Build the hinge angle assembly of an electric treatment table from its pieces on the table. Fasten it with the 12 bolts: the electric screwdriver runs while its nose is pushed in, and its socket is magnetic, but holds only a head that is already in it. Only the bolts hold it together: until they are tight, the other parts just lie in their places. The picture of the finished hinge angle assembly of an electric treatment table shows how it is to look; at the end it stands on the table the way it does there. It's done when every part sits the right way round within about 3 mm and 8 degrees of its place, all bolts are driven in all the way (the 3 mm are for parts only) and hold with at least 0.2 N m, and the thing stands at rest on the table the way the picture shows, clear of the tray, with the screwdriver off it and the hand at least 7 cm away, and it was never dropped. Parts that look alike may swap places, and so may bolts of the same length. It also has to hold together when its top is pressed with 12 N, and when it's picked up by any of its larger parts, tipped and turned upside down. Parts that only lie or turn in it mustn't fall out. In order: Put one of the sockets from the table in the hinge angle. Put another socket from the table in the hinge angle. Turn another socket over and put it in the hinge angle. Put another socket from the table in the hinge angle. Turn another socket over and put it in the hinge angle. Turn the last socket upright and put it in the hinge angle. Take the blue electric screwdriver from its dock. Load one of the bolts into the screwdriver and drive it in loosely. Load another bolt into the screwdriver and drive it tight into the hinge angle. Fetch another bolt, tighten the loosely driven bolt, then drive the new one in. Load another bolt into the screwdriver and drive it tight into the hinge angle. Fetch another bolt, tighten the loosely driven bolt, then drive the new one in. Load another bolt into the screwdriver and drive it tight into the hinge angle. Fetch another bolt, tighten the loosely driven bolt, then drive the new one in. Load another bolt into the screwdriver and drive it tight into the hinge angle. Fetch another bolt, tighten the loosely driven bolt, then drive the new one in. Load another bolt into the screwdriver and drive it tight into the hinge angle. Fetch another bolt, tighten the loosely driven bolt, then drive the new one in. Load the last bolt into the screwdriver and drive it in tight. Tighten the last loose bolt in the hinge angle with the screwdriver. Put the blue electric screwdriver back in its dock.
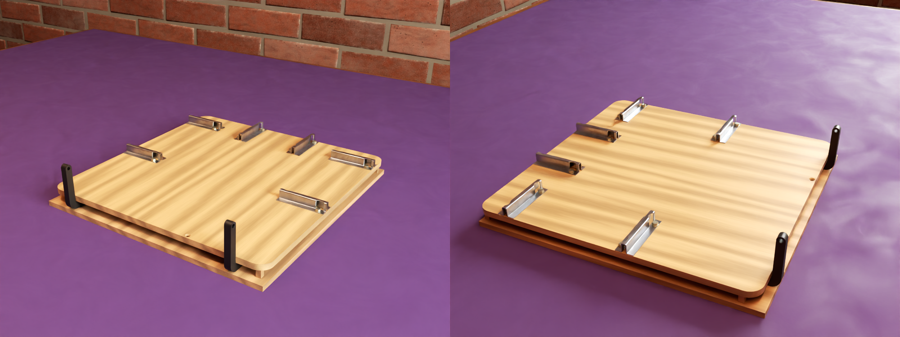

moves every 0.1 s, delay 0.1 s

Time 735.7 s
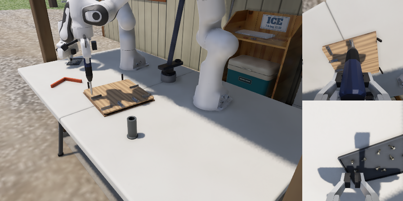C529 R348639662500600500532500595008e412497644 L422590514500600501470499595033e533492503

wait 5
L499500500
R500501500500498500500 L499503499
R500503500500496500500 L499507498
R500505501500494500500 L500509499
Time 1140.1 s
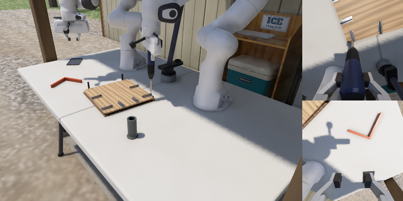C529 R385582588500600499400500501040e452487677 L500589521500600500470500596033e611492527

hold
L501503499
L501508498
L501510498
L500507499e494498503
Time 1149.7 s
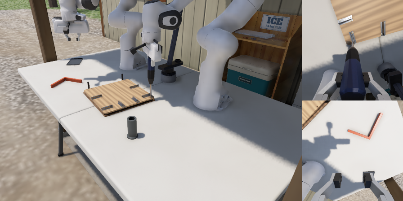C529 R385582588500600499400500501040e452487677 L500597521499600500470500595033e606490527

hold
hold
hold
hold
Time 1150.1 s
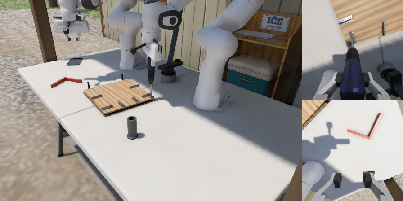C529 R385582588500600499400500501040e452487677 L500597521499600500470500595033e606490527

hold
hold
hold
hold
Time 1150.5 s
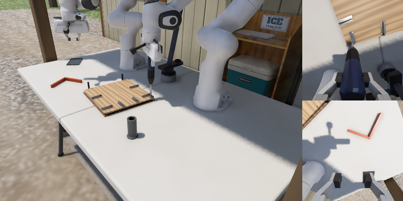C529 R385582588500600499400500501040e452487677 L500597521499600500470500595033e606490527

hold
hold
L500502500501498499500
L499499500501494499500
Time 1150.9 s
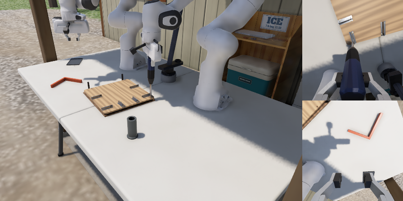C529 R385582588500600499400500501040e452487677 L500597521499600500470500595033e606490527

L499490500501492499500
L500479500500493500500
L494478499500496500500
L483488496
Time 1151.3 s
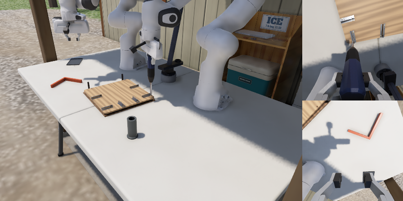C529 R385582588500600499400500501040e452487677 L500593521500600501462499592033e609491528

L477501494
L476505494
L480504495
L488504497
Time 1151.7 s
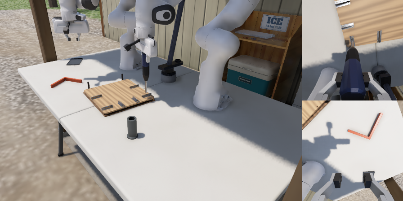C529 R385582588500600499400500501040e452487677 L493591519501600500460500592033e599487528

L495504499
L499504499
L501503499
L501502499
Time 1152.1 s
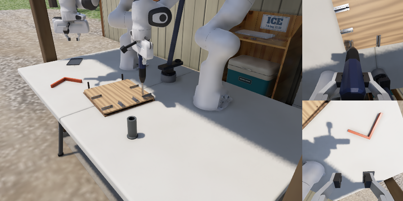C529 R385582588500600499400500501040e452487677 L489594519500600500460500592033e594486527

L501502499
L500502499
L500501500
hold
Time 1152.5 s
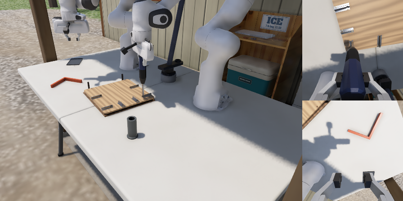C529 R385582588500600499400500501040e452487677 L490595518500600500460500592033e593485527

hold
hold
hold
hold
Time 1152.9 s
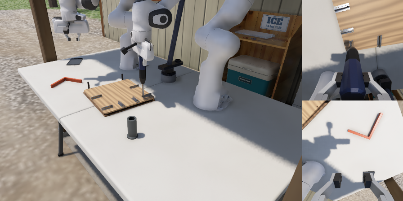C529 R385582588500600499400500501040e452487677 L490595518500600500460500592033e593485527

hold
hold
hold
hold
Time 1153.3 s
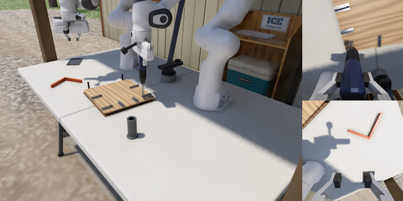C529 R385582588500600499400500501040e452487677 L490595518500600500460500592033e593486527

hold
hold
hold
hold
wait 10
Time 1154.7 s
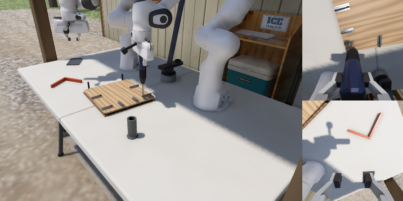C529 R385582588500600499400500501040e452487677 L490595518500600500460500592033e594486527

hold
L501502500
L501504500
L501505500
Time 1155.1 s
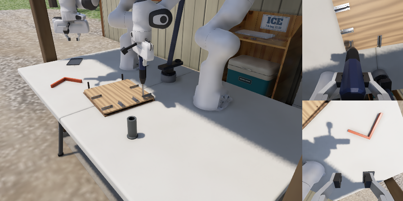C529 R385582588500600499400500501040e452487677 L490595518499600500460499592033e594486527

L501505500
L501504500
L501503500
L501503500
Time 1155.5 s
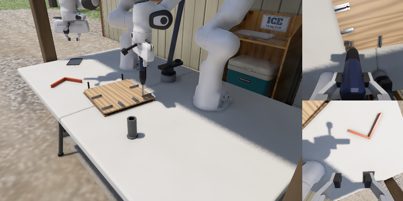C529 R385582588500600499400500501040e452487677 L490596518499600500460500592033e593485527

L501504500
hold
L501504500
hold
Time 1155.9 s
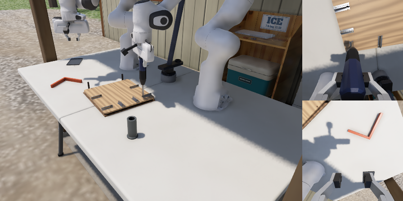C529 R385582588500600499400500501040e452487677 L490596518499600500460500592033e593485527

L501504500
L501504500
hold
hold
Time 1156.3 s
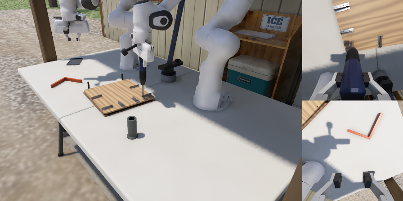C529 R385582588500600499400500501040e452487677 L490597518499600500460500592033e592485526

hold
hold
hold
hold
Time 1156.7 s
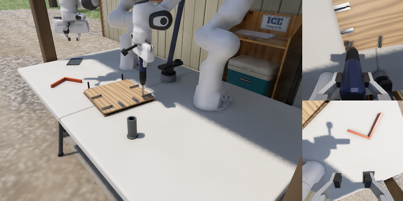C529 R385582588500600499400500501040e452487677 L490597518499600500460500592034e592485526

hold
hold
hold
hold
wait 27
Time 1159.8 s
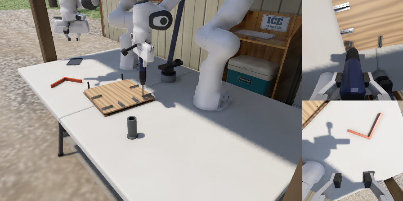C529 R385582588500600499400500501040e452487677 L490597518499600500460500592034e592485526

hold
hold
hold
hold
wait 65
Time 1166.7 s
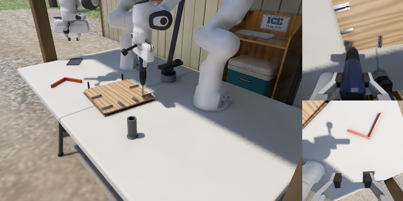C529 R385582588500600499400500501040e452487677 L490597518499600500460500592034e592485526

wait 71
L501502500501498500500
L500499500501494500500
L499491500500492499500
L498480500500493499500
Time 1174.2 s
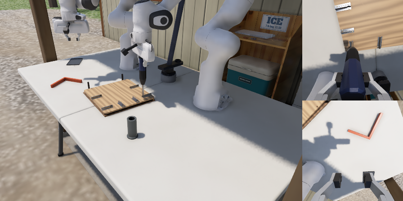C529 R385582588500600499400500501040e452487677 L490596518499600500455499590034e593485527

L498471495500496500500
L498469484
L497475471
L495482460500501500500
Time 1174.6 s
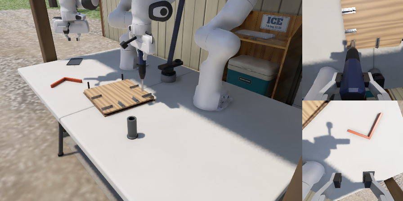C529 R385582588500600499400500501040e452487677 L489585514500600500451499587034e599488529

L494486452500502500500
L494488449500502500500
L495489448500502500500
L495489448
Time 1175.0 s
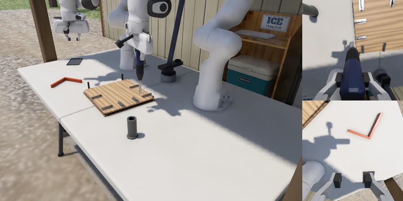C529 R385582588500600499400500501040e452487677 L487580495500600501454499589034e595486528

L494489448499501500500
L494488449499502500500
L495488449
L495489448500502501500
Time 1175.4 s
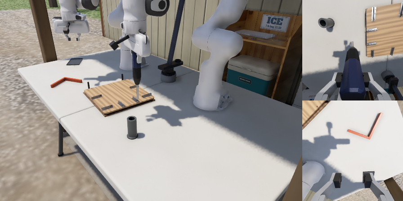C529 R385582588500600499400500501040e452487677 L485576474501600501456499590034e587483523

L495489447
L495489448499501500500
L495488449499502500500
L495490451
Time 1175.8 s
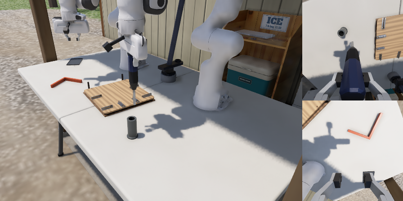C529 R385582588500600499400500501040e452487677 L482572452501600501459499591034e578481515

L496499460
L497516478
L498530492499501500500
L499537499
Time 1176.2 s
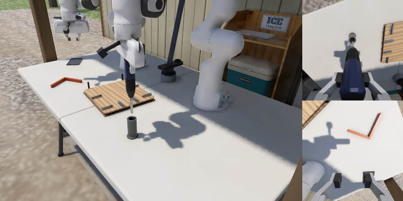C529 R385582588500600499400500501040e452487677 L481575439500600501460499591034e571481507

L500537501
L500535502
L500529502
L500522501
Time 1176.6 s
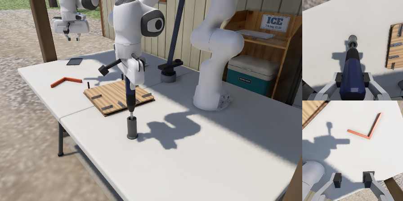C529 R385582588500600499400500501040e452487677 L481590439500600501460500592034e565482502

L500516500
L500512500
L500511501
L500509501
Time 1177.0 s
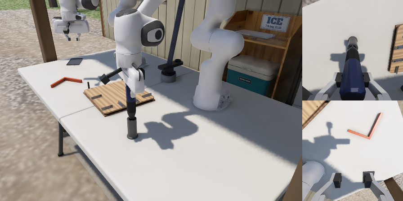C529 R385582588500600499400500501040e452487677 L481597439500600501460500592034e561482499

L500507500
hold
L500501500500500500528
hold
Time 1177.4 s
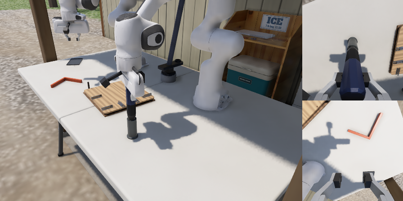C529 R385582588500600499400500501040e452487677 L481600439500600501460499592034e560483497

L500500500500500500500
hold
hold
hold
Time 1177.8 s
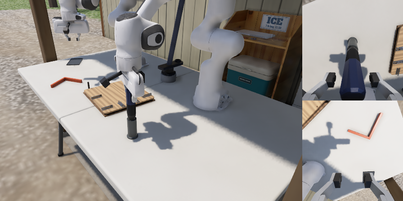C529 R385582588500600499400500501040e452487677 L481600439500600501460499592062e560483497

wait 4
L500498500
L500493500
L500484500
L500475500
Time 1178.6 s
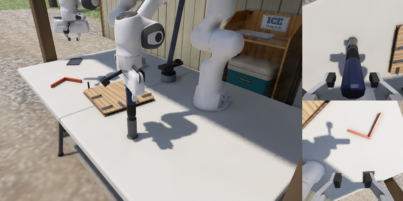C529 R385582588500600499400500501040e452487677 L481598439500600501460499592062e560483498

L500469500
L500470500
L500475500
L500483500
